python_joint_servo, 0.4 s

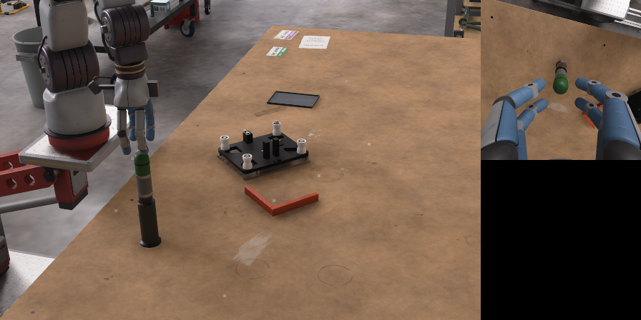R joints 41 9 119 0 52 -145, 615 -281 254, 0 0 -100, -23 97 0, 46, tips 19 -31 147, 18 31 147, -18 31 147, -18 -30 146. Torso joints 375. Base. Camera 1271 -1524 928, -29 84 -46, 95 31 -4
arm.servo_j([0.721, 0.160, 2.082, 0.004, 0.901, -2.527])
arm.gripper.move(0.046)
arm.move_thumb(0.019, -0.031, 0.147)
arm.move_index(0.018, 0.031, 0.147)
arm.move_middle(-0.018, 0.031, 0.147)
arm.move_ring(-0.018, -0.030, 0.146)
torso.move(0.375)
base.move(0.000, 0.000, 0.000)

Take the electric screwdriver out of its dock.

arm.servo_j([0.722, 0.260, 2.151, 0.004, 0.733, -2.527])
arm.move_middle(-0.018, 0.031, 0.146)
arm.move_ring(-0.018, -0.031, 0.146)
